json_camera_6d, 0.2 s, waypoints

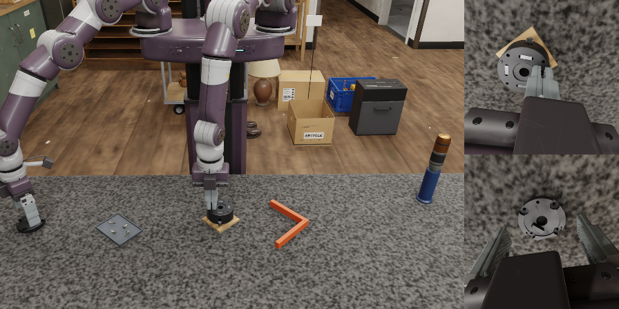R -568 159 1074, 0 85 53, -70 -37 60, 94. L -57 136 1080, 0 86 52, -100 -1 2, 4. Base. Camera 748, 0 -85 -53
{"right": {"position": [-0.568, 0.159, 1.074], "rotation": [-0.711, 0.372, -0.597, -0.703, -0.374, 0.604], "gripper": 0.094}, "left": {"position": [-0.057, 0.136, 1.080], "rotation": [-0.021, 0.518, -0.855, -1.000, -0.012, 0.017], "gripper": 0.004}, "base": [0.000, 0.000, 0.000]}

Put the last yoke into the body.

{"right": {"position": [-0.568, 0.159, 1.074], "rotation": [-0.711, 0.372, -0.597, -0.703, -0.374, 0.604], "gripper": 0.094}, "left": {"position": [-0.057, 0.136, 1.080], "rotation": [-0.021, 0.518, -0.855, -1.000, -0.011, 0.018], "gripper": 0.019}, "base": [0.000, 0.000, 0.000]}
